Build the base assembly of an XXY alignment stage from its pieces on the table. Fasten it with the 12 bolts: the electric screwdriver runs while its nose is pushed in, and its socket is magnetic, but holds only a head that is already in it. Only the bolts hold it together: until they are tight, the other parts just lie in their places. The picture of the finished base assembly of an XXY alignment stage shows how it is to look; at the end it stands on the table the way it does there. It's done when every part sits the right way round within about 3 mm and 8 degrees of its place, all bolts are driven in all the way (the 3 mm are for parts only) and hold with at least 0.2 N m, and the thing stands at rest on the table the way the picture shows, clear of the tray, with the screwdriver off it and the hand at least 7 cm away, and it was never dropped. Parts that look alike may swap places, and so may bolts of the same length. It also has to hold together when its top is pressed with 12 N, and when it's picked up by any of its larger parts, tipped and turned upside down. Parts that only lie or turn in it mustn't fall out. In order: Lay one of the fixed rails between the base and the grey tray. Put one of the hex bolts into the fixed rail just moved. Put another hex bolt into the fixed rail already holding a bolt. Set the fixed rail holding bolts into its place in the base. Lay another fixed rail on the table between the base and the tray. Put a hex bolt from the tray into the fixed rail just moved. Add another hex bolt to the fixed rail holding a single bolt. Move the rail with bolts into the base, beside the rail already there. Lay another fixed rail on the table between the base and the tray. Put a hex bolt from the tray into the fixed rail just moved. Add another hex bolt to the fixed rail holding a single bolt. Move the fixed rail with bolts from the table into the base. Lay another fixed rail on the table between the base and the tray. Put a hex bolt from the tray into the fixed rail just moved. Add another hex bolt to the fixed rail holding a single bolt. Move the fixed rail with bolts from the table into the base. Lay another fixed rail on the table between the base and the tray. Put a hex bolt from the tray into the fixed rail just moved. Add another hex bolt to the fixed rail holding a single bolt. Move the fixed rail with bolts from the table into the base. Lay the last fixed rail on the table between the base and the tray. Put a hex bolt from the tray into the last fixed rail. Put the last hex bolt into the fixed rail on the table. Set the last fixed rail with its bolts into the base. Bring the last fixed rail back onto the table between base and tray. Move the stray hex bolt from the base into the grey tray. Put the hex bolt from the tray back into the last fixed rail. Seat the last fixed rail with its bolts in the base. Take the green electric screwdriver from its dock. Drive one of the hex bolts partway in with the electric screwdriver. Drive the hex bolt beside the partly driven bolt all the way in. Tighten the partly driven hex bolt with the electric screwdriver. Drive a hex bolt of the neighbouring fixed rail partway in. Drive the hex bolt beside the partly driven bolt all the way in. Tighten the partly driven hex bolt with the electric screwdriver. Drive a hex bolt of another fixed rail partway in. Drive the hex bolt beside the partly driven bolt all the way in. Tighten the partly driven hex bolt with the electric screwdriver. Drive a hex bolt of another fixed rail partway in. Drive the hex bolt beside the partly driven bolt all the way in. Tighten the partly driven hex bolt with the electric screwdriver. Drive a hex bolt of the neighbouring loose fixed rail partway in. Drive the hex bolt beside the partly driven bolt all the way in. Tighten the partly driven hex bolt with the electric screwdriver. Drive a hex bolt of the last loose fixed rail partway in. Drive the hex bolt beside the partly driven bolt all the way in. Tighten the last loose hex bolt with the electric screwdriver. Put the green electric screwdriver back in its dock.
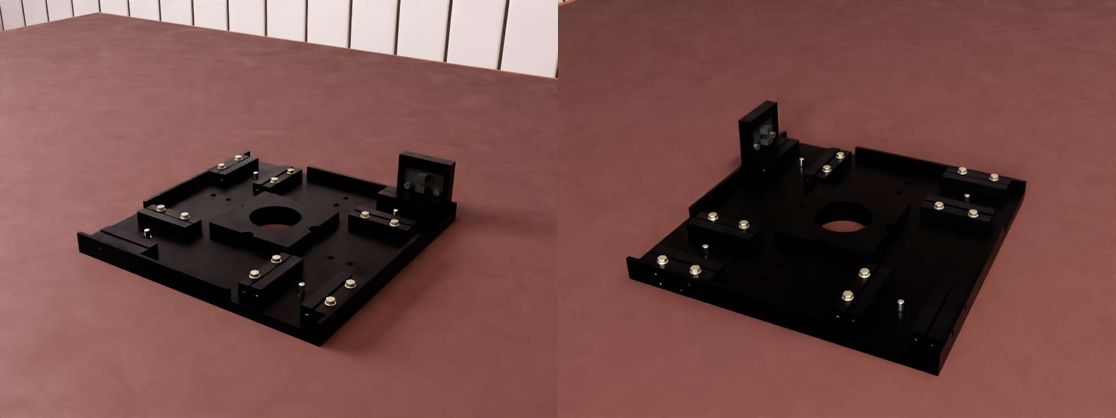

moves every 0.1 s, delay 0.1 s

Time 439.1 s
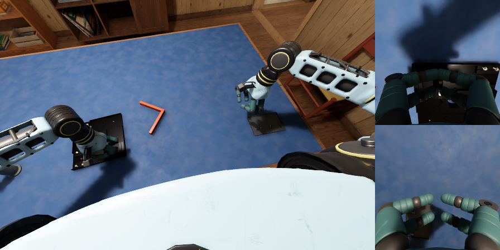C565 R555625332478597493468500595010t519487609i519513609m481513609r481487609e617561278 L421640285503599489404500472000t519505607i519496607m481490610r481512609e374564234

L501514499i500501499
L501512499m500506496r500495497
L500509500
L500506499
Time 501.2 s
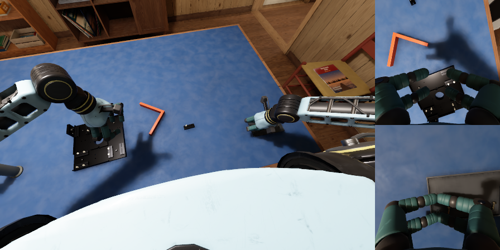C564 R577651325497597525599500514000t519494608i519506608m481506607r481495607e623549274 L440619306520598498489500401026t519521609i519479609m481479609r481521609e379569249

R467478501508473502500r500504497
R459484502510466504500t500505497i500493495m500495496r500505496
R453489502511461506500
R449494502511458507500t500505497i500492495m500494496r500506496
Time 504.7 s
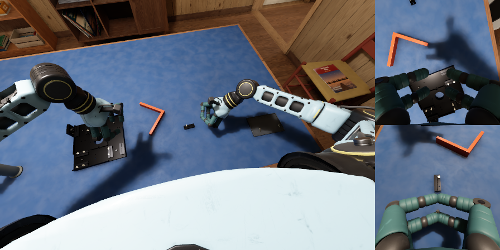C564 R516646329432572484477500597000t519495608i519505608m481505607r481495607e608585287 L440619306520598498489500401026t519521609i519479609m481479609r481521609e379569249

R470499495497497513500
R466501495496497515500
R467503495496498515500
R473506495496499513500
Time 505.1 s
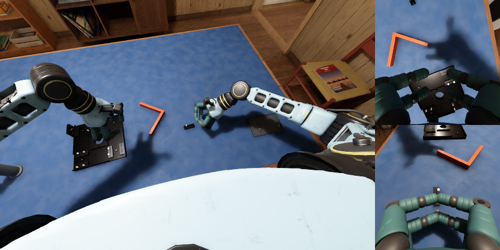C564 R505646328423560479474500596000t519495608i519505608m481505607r481495607e602592288 L440619306520598498489500401026t519521609i519479609m481479609r481521609e379569249

R481508495497499511500
R488508496
R493508496499500505500
R495507497
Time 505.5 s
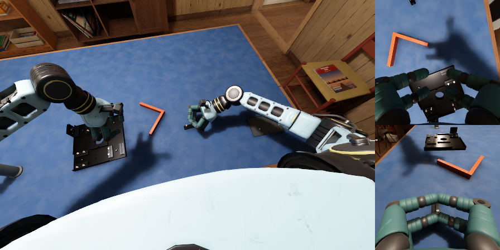C564 R500648327418552476473501596000t519495608i519505608m481505607r481495607e599597287 L440619306520598498489500401026t519521609i519479609m481479609r481521609e379569249

R496506498m500494495
R497505499
R498504499
R499503499
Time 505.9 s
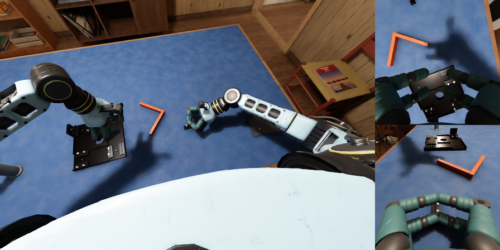C564 R499650326417551476473501596000t519495608i519505608m481505607r481495607e597598287 L440619306520598498489500401026t519521609i519479609m481479609r481521609e379569249

R499502498
R499502498
hold
R499502499
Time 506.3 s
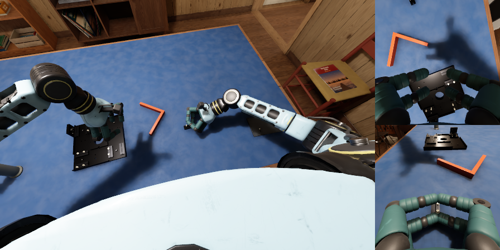C564 R499651326417551477473501596000t519495608i519505608m481505607r481495607e597598287 L440619306520598498489500401026t519521609i519479609m481479609r481521609e379569249

hold
R499502499
R499501499500500501500
R499501499500500503500
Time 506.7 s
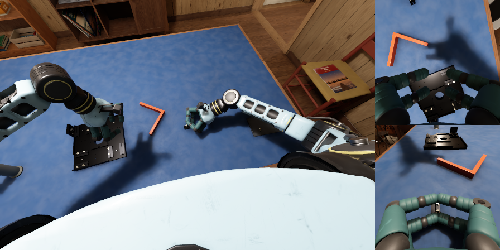C564 R498651326417551477473501596000t519495608i519505608m481505607r481495607e597598287 L440619306520598498489500401026t519521609i519479609m481479609r481521609e379569249

R499500500499500505500
R500500500498500509500
R501499500496500512500
R502499499496500515500
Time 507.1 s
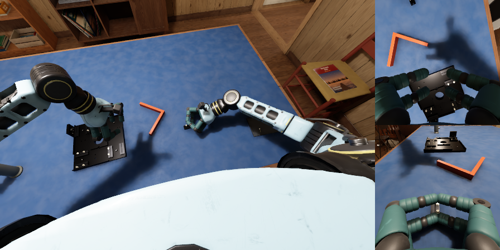C564 R498651327414544476473500596000t519495608i519505608m481505607r481495607e596600286 L440619306520598498489500401026t519521609i519479609m481479609r481521609e379569249

R503499499495500516500
R503499499496500517500
R503499499495500517500
R503499499495500518500
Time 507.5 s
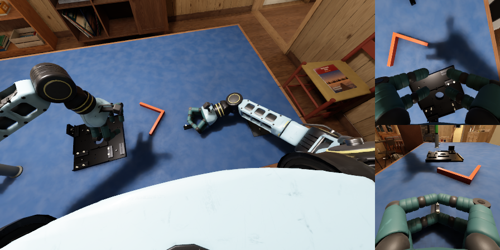C564 R499650327408530474473500596000t519495608i519505608m481505607r481495607e594603283 L440619306520598498489500401026t519521609i519479609m481479609r481521609e379569249

R503499499496500516500
R502500499497500512500
hold
hold
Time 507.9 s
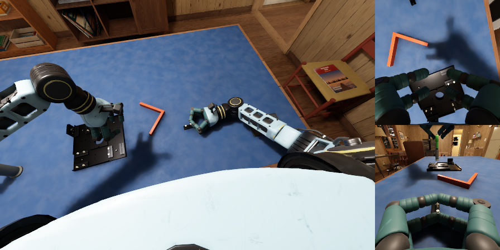C564 R500649326405514473472500596000t519495608i519505608m481505607r481495607e589607281 L440619306520598498489500401026t519521609i519479609m481479609r481521609e379569249

R500500499
hold
hold
hold
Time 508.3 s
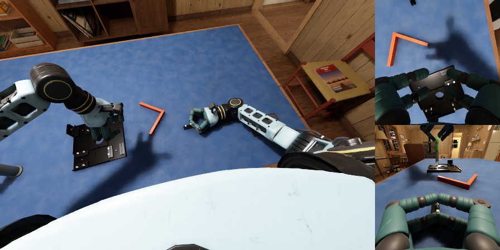C564 R500649327405513473473500596000t519495608i519505608m481505607r481495607e589607281 L440619306520598498489500401026t519521609i519479609m481479609r481521609e379569249

hold
hold
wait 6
Rt500504497i500494495m500496497r500504497 L503501500
Rt500498499i500500498m500501499r500499499 L507503501e502500506
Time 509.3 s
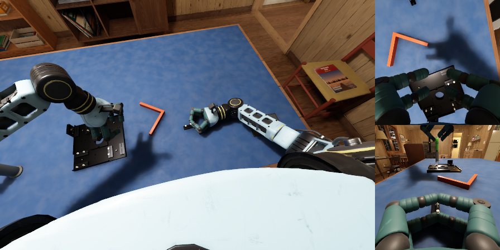C564 R500649327405513473473500596000t519495608i519505608m481505607r481495607e589607281 L440619306520598498489500401026t519521609i519479609m481479609r481521609e379569249

Rt500494501i500506501m500507502r500493502 L515507503500498501500
Rt500493501i500507501m500508502r500492502 L525510506500496501500
Rm500508503r500491503 L535515509500493501500
Rm500504501r500492502 L544518513500491502500
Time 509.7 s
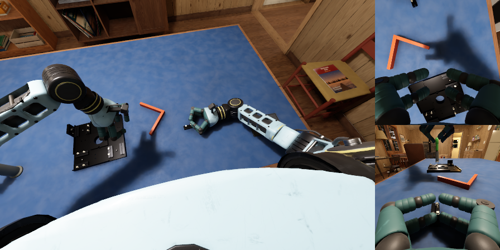C564 R500649327405513473473500596007t519488609i519511609m481512609r481490608e589607281 L446622308519598498493500400026t519521609i519479609m481479609r481521609e382572255

R501499500r500494502 L550522514501490502500
R502499500i500501500r500495502 L553524514501490502500
R505497501 L555525514501490502500
R508494501r500498501 L556524514501490502500
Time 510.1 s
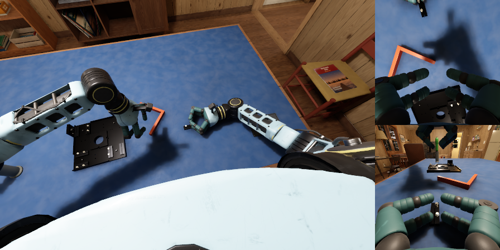C564 R500649327405513473473501596010t519487609i519513609m481513609r481484610e589607281 L462629313517599500503499400026t519521609i519479609m481479609r481521609e391579266

R512488502r500500501 L557524515501489502500
R515482503500500499500r500503500 L557524515501489502500e548516533
R519475503501500496500r500503499 L557524515501489502500
R523469504502500492500r500503499 L556525514501489502500
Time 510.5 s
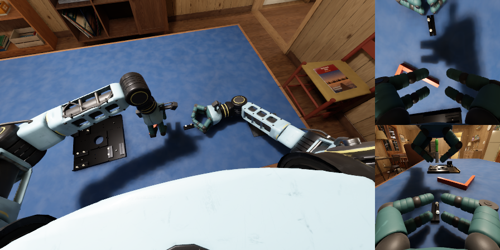C564 R504645328405514473473501596010t519487609i519513609m481513609r481485610e593604281 L479637318514599501515499401026t519521609i519479609m481479609r481521609e405584277

R527466504504499486500 L552524513501490502500
R531467505507499479500e539457507 L546521511501491502500
R536472504509498471500 L536516509501493501500
R541478504510498465500 L526512506501495501500
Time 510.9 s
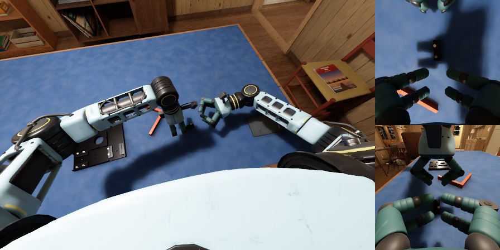C564 R514636329410534474472500596010t519487609i519513609m481513609r481487609e605593282 L494644322511599502524499403026t519521609i519479609m481479609r481521609e420588283

R544484503512498461500 L515507503
R545488503513498459500
R545491504513498458500
R545492505513498458500 L501500499
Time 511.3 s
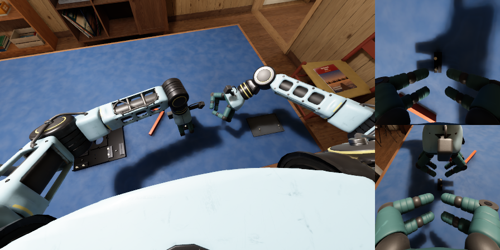C564 R528633331433571479470500595010t519487609i519513609m481513609r481487609e613577284 L497646323511599503527500404026t519521609i519479609m481479609r481521609e424589284

R543492506513498460500
R539493505512499464500
R531494504510499471500
R523495503507499478500
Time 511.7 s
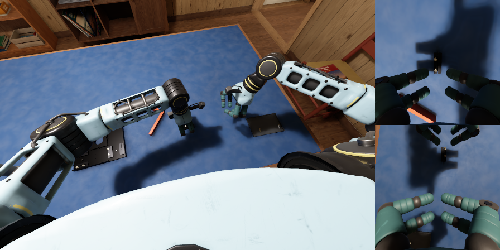C564 R540632333462592488469500595010t519487609i519513609m481513609r481487609e615572285 L498646323511599503527500404026t519521609i519479609m481479609r481521609e424589284

R514497501504499486500
hold
R502499499501500496500
hold
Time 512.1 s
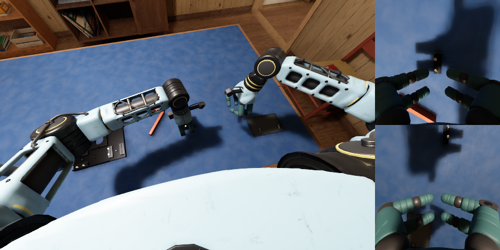C564 R546631334477597492468500595010t519487609i519513609m481513609r481487609e615571286 L498646323511599503527500404026t519521609i519479609m481479609r481521609e424589284

hold
hold
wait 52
L501500500
L503502500
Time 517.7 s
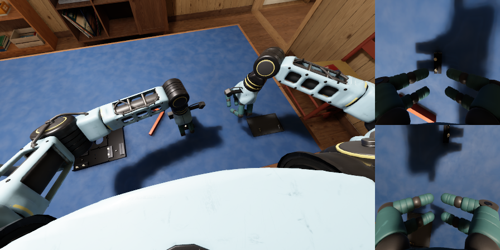C564 R546631333478597492468500595010t519487609i519513609m481513609r481487609e615571286 L498646323511599503527500404026t519521609i519479609m481479609r481521609e424589284

L508505502
L515509503
L519512505
L521515504
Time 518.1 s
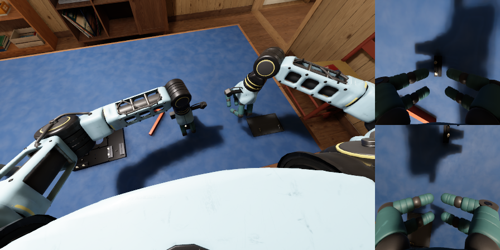C564 R546631333478597492468500595010t519487609i519513609m481513609r481487609e615571286 L501648324511599503527500404026t519521609i519479609m481479609r481521609e429589284

L518516503
L513516501
L507515500
L503512500
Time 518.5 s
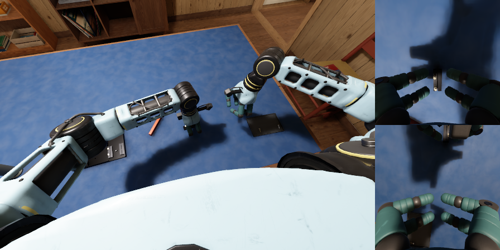C564 R545631333478597492468500595010t519487609i519513609m481513609r481487609e614571286 L506653325511599503527500404026t519521609i519479609m481479609r481521609e434591284

L500509500
L500506499
hold
hold
